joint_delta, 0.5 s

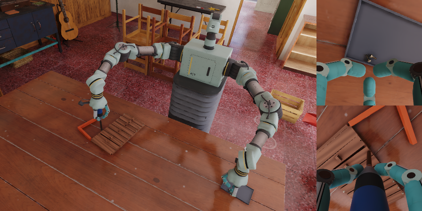R joints 102 41 -120 58 -98 91 -30, 611 -408 136, 1 -1 -100, -97 -26 0, 21, tips 0 -18 146, 17 8 146, -17 8 146. L joints 94 38 -125 57 -90 76 125, 606 390 35, 1 0 -100, -67 74 0, 14, tips 0 15 133, 13 -7 133, -13 -7 132. Torso joints 317. Base. Camera 1289 244 997, -71 -30 -64, -45 89 8

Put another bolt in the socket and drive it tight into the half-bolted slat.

R498501500502499498502485t498519490i471485479m528487481 L500500500501500500500501t500500500i501499500m500500500 B500500500
